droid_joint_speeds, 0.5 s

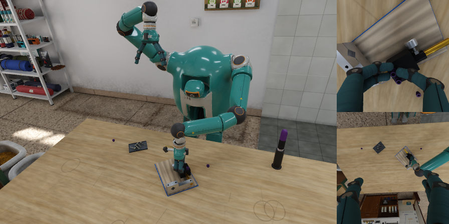R joints -27 147 87 97 -52 100 151, 344 -160 542, 26 0 -96, 0 100 0, 126, tips 0 -75 146, 12 74 147, -12 74 147. L joints 71 21 -54 68 58 -92 59, 528 38 56, 4 1 -100, -99 -10 -4, 7, tips 0 15 130, 12 -7 130, -12 -12 131. Torso joints 479. Base. Camera 1276 358 906, -77 -37 -53, -38 92 -9

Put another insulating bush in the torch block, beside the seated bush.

[0.00, 0.00, 0.00, 0.00, 0.00, 0.00, 0.00, 0.00, 0.000, 0.000, 0.000, 0.000, 0.000, 0.000, 0.000, 0.000, 0.000, -0.01, 0.00, 0.00, -0.01, -0.01, 0.02, -0.02, 1.00, 0.000, 0.000, 0.000, 0.000, 0.000, 0.000, 0.000, 0.000, 0.000, 0.000, 0.000, 0.000, 0.000]
